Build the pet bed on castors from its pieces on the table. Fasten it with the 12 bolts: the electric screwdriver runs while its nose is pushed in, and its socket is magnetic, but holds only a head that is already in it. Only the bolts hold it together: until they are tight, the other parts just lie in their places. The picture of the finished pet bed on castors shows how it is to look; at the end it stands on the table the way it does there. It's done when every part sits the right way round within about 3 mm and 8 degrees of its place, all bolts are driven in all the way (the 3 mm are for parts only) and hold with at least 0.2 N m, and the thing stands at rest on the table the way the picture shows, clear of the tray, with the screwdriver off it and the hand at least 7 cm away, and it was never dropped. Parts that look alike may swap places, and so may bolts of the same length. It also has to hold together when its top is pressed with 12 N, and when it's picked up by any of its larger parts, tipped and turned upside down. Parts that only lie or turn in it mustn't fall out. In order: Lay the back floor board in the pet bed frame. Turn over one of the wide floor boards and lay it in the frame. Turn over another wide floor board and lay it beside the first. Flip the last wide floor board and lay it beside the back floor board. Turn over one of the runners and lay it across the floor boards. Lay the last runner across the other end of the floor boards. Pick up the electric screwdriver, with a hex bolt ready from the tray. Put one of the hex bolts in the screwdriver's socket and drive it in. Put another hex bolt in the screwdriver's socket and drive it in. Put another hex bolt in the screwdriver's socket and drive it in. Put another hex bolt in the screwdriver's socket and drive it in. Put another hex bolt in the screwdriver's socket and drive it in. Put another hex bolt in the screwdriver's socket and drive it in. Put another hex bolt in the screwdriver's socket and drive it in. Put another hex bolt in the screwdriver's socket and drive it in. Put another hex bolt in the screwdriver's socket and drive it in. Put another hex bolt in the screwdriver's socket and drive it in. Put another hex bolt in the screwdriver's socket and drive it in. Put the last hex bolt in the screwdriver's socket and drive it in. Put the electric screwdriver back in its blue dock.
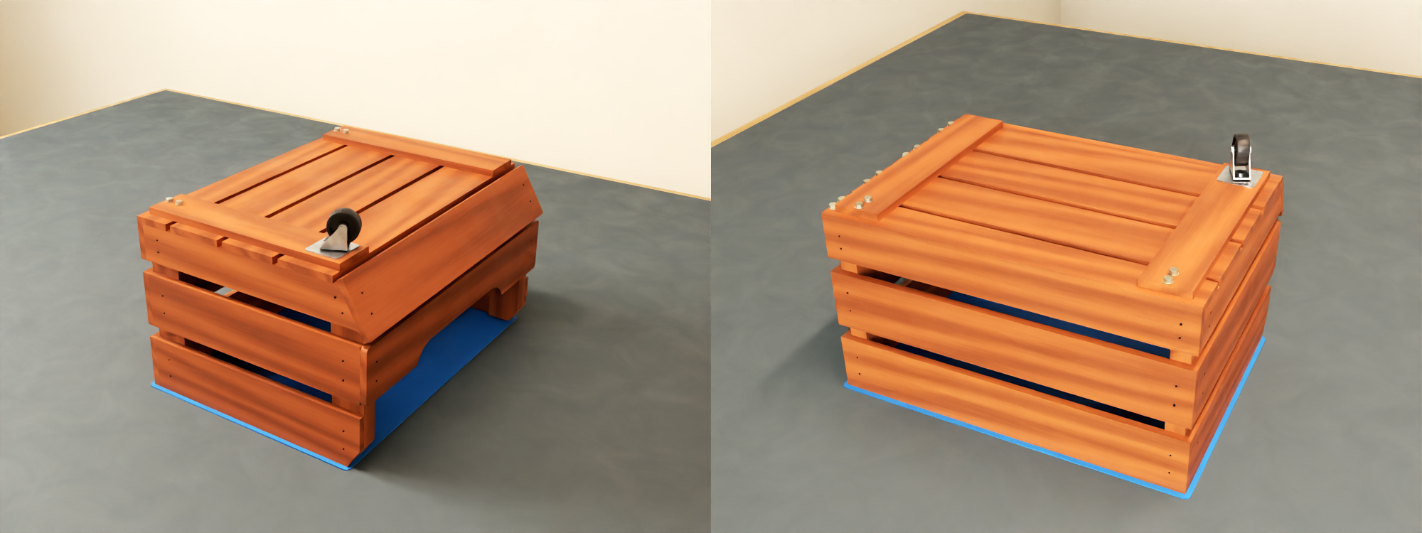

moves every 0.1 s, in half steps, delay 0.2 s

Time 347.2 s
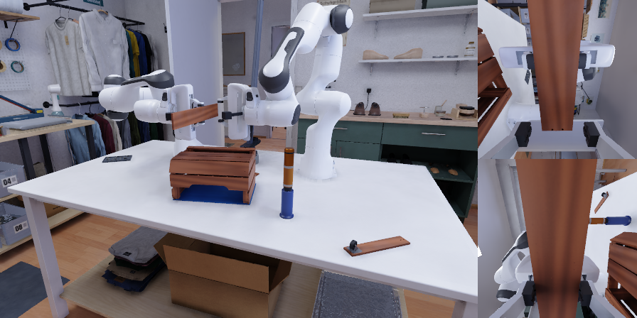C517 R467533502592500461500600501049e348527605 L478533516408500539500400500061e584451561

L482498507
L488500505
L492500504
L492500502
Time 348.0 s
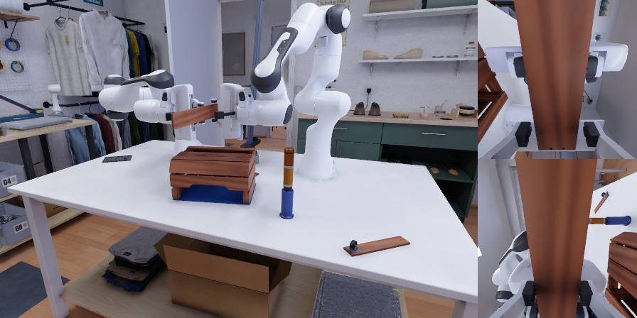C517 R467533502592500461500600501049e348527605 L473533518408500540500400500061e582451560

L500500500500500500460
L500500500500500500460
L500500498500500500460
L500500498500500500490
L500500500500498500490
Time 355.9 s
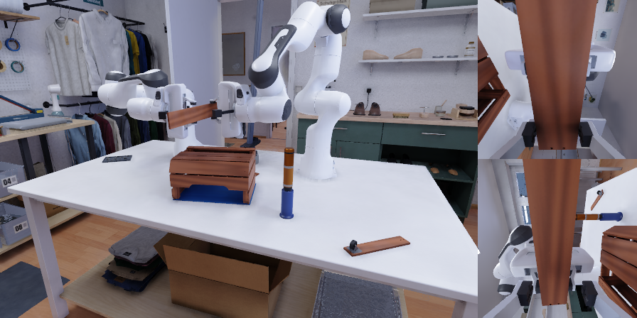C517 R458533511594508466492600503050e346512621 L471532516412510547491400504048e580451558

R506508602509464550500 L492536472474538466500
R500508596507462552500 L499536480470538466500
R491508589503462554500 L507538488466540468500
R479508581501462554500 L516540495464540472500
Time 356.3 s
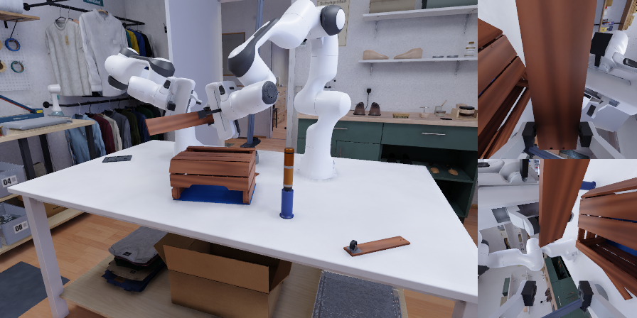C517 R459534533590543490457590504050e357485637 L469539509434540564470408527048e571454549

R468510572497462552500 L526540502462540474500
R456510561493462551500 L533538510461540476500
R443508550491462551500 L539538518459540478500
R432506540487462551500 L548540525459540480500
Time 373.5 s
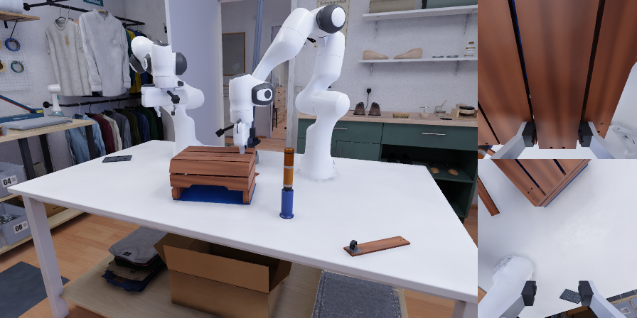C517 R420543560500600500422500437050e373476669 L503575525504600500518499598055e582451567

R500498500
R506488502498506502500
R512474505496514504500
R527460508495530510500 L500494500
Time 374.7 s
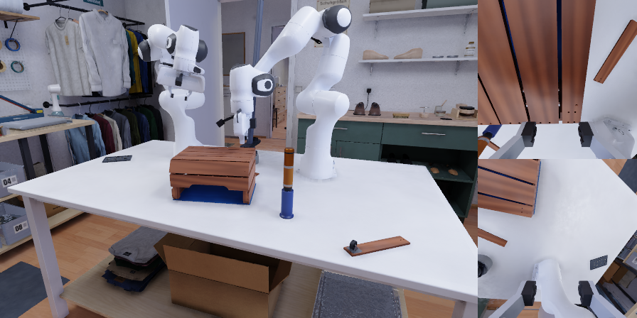C517 R435523565473596501404473505050e393462668 L503563535504600499522500598049e596451577

R524472499509560521500 L504500606502530502500
R520476495513560519500 L504506606502530502500
R516478493515562519500 L506512602502528502500
R509482489517562517500 L509534576502522502500
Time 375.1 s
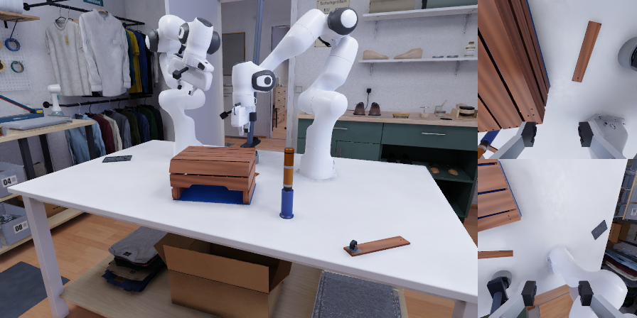C517 R441517565462590520421457544050e407454657 L504562557502600499541500591049e605453580

R507486488519560515500 L511556545502514502500
R503490484521560513500 L513574521
R501494482523560511500 L512576505
R499496478523562509500 L512572499
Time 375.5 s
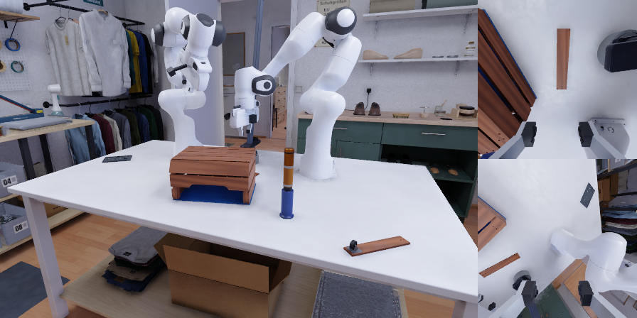C517 R444513563467582547454443568050e418451643 L506571571501600500553500585049e600452578

R496500474522562507500 L510564497
R494502468524562503500 L508560498
R490506465526562498500 L508558498
R488508463524562497500 L508556498
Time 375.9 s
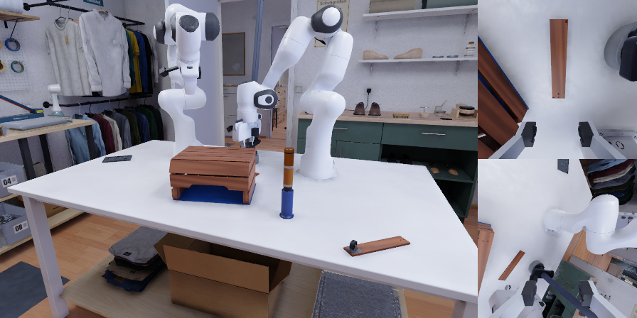C517 R444512558489571569490430571050e423451629 L508585571501600500553499585049e585451575

R488510461524562495500 L506556498
R487512457521562491500 L506556498
R485516455521562489500 L506556498
R483516453519564487500 L506548498
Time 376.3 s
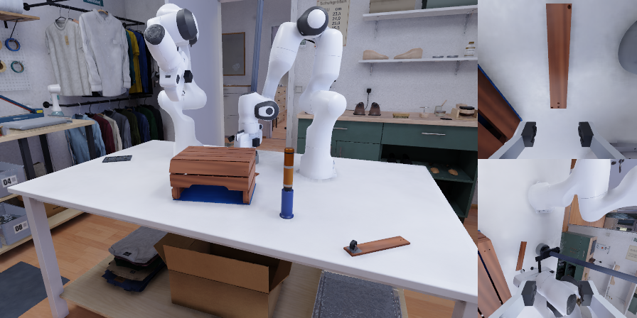C517 R442514550524558578518419555050e423453617 L509597571501600500553499585049e569453568

R481518451519564485500 L506540500
R479518449517564483500 L504524500
R479522447515564481500
R481524445511564479500
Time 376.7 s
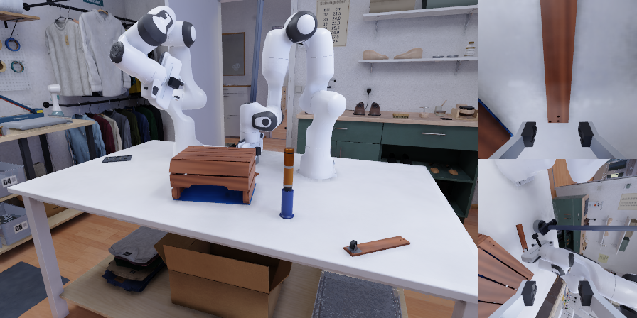C517 R439517540562543566531410531050e420455611 L511606570501600500553500585049e557457562

R479526443509564477500
R479526443507564478500
R476526441505566478500
R476528439501566478500
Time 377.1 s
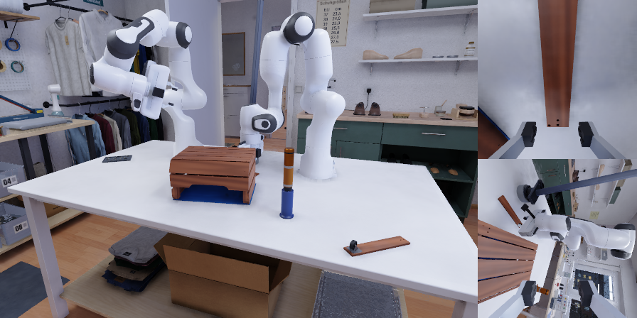C517 R435523528590527534526404509050e416455610 L511607570500600500553500585049e557457562

R476530437499566478500 L500500500500502500500
R480530439497564478500
R483530443495560480500 L500500500500500500500
R489524455495548486500
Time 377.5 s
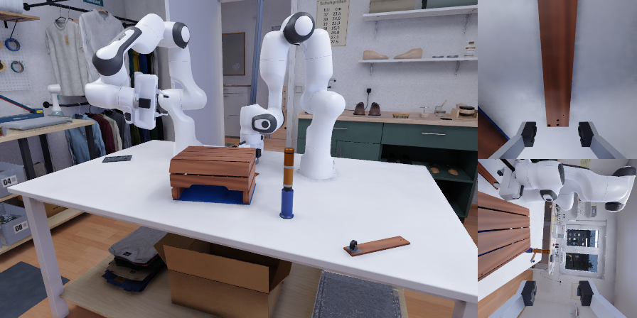C517 R431528515599510491510401498050e415455611 L511607570500600500554500584049e557457562

R498518470495532490500
R501510484498518496500
hold
hold
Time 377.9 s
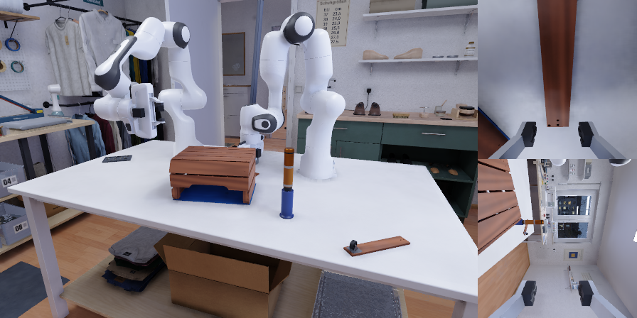C517 R430533507593500463499400500050e416455611 L511607570500600500554499584049e557457562

hold
hold
hold
hold
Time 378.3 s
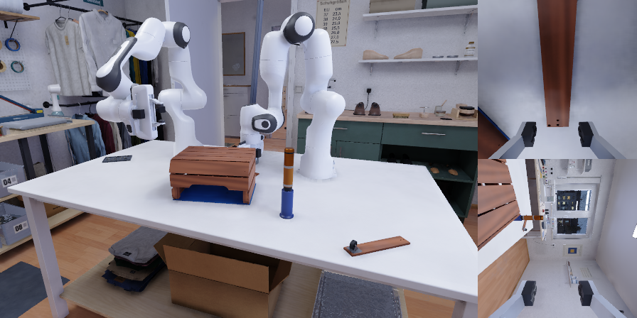C517 R430533506592500461500400500050e416455611 L511607570500600500554500584049e557457562

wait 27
L498504500
L498516500
L500526502
L500530502
L500526502
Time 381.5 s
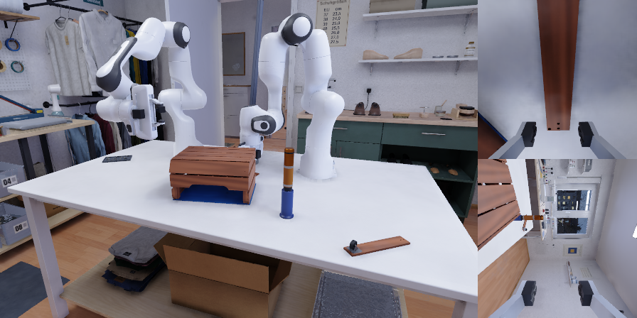C517 R430533506592500461500400500050e416455611 L511610570501600500554499584049e552459562

L500520500
L500512500
L500510500
L500508500
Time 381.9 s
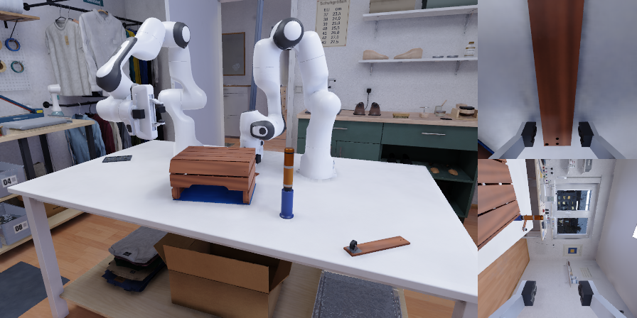C517 R430533506592500461500400500050e416455611 L511614570500600500554499584049e546463564

hold
hold
L500500500500500500460
L500500500500500500460
L500500500500500500460
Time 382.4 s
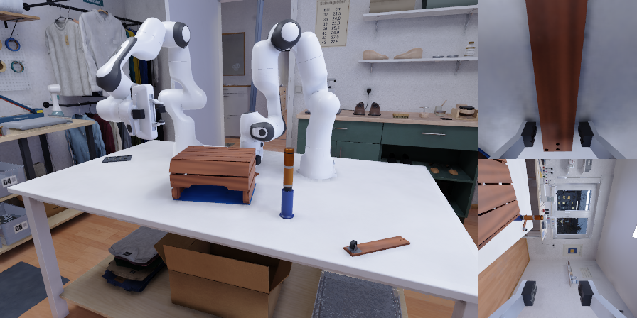C517 R430533506592500461500400500050e416455611 L511615570500600500554499584049e544464565

L500500500500500500460
L500500500500500500490
L500500500500500500490
L500500500500500500490
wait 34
L500498500
L498486500
L496474500
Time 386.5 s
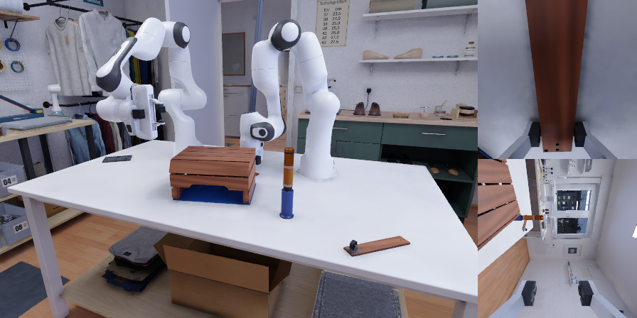C517 R430533506592500461500400500050e416455611 L511615570500600500554499584036e545463565

L494460502
L496454502
L496450500
L496452498
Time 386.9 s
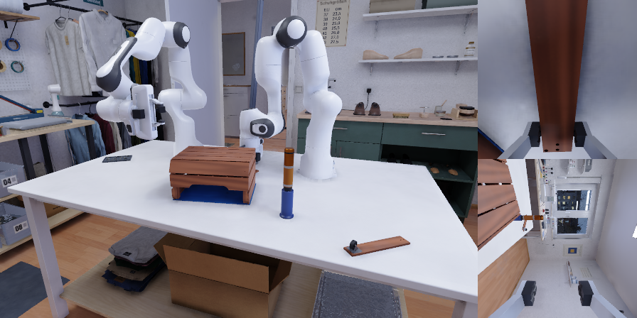C517 R430533506592500461500400500050e416455611 L510609571500600500554500584036e555458561

L496452498
L496452500
L496448502
L496448502
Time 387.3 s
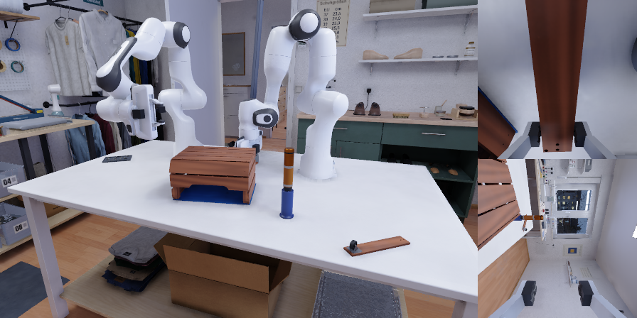C517 R430533506592500461500400500050e416455611 L509599570500600501554499584036e570453569

L496448502
L494450502
L492448500500498500500
L488448499502496498500
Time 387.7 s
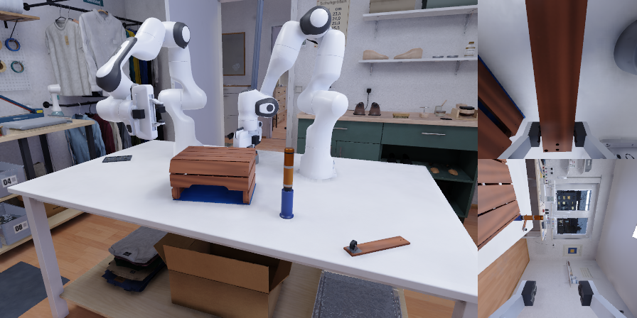C517 R430533506592500461500400500050e416455611 L508588570500600501554500584036e585451578

L466446494512486493500
L443444485523472487500
L426446476533462484500
L418448473537456486500
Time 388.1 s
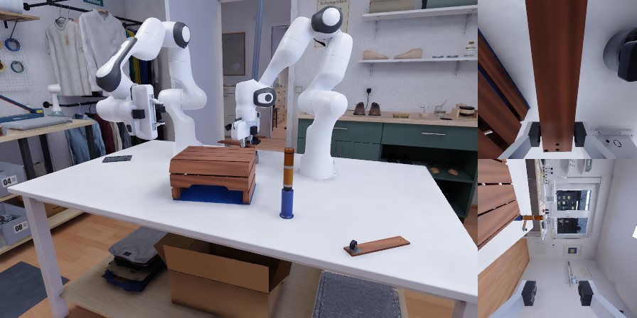C517 R430533506592500461500400500050e416455611 L503577570503600506547493588036e590451579

L418450469539454490500
L420452465542454493500
L423454461544454495500
L427456456544454499500
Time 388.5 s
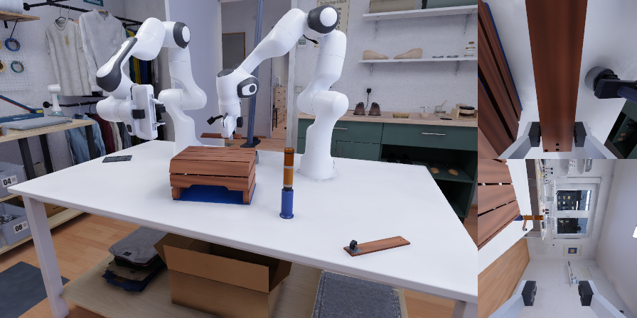C517 R430533506592500461500400499050e416455611 L487566564506594534516465592036e578451569

L435456452542452503500
L445456447543452507500
L452458439543452511500
L458460432541452516500
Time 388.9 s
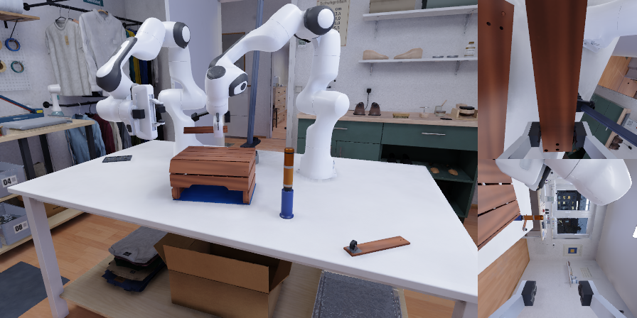C517 R430533506592500461500400499050e416455611 L472556555489578561486438577036e571453561

L468460428539452518500
L475458421537452522500
L483460415536452524500
R502500500 L491462412534452526500
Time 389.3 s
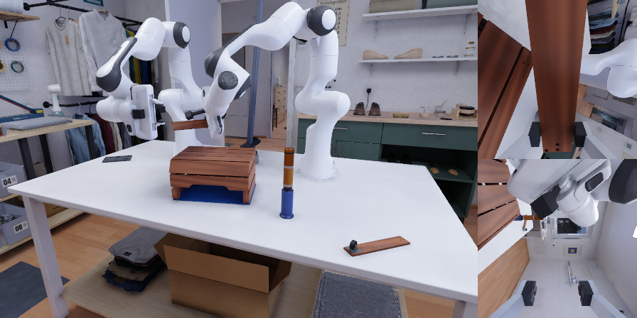C517 R430533506592500461500400500050e416455611 L464547541458555572473416548036e571453556

R510496497 L496462408532452530500
R521492491 L500464404528452532500
R545492481 L502468404524454533500
R564498472 L503472410520458531500
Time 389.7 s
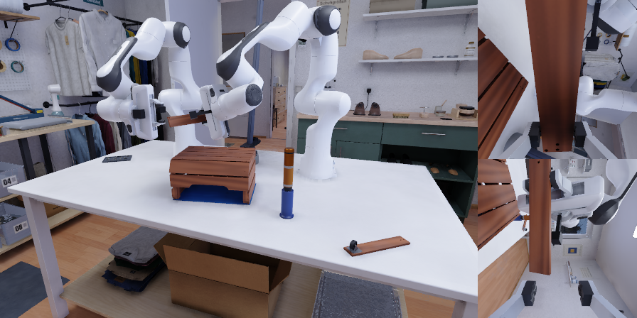C517 R431533506592500461500400500050e416455612 L462538522426526562481403517036e572453553

R572502468 L500482434516468525500
R568506470 L496492464509480515500
R551504477498502500500 L495500486504490508500
R533504486 L498502496
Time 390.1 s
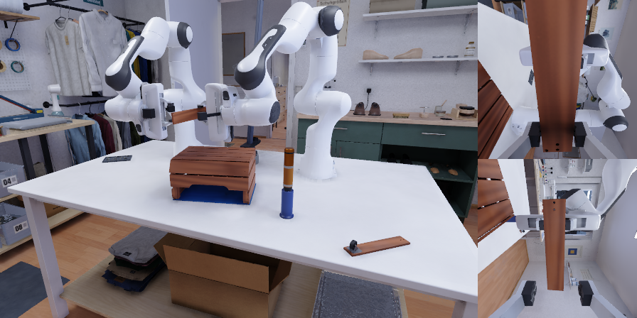C517 R444532500592500461500400500050e419456609 L462533506409502542499400501036e572454549

R514502493500502500500
hold
hold
hold
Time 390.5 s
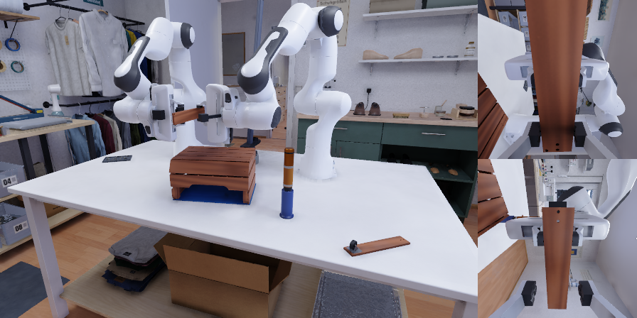C517 R450533497592500461500400500050e421456608 L461533504408499539501400500036e571454549

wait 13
R502500500
R510500497
R520500493500500498500
R525500488
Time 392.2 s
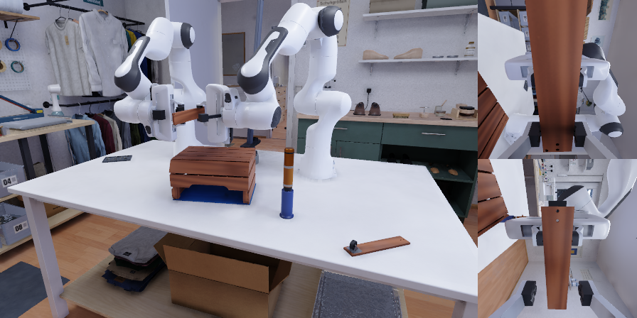C517 R451533497592500460500400500050e421456608 L461533505408500540500400500036e571454549

R525502488500500498500
R521500491500500498500
R514500493
R508498496
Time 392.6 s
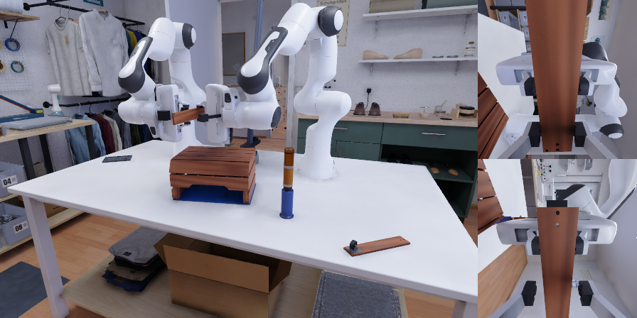C517 R456533495592499461498400500050e422457606 L461533505408500540500400500036e571454549

R508500498
hold
hold
R500500500
